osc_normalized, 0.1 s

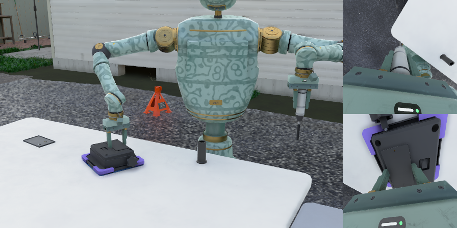R 289 -439 87, -1 -1 -100, 63 -77 0, 61. L 346 341 302, 0 0 -100, 0 -100 0, 34. Base. Camera 1952 6 742, -95 -11 -29, -12 99 -1

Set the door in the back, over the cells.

[0.000, 0.000, 0.000, 0.000, 0.000, 0.000, -0.39, 0.000, 0.000, 0.000, 0.000, 0.000, 0.000, 1.00, 0.000, 0.000, 0.000]
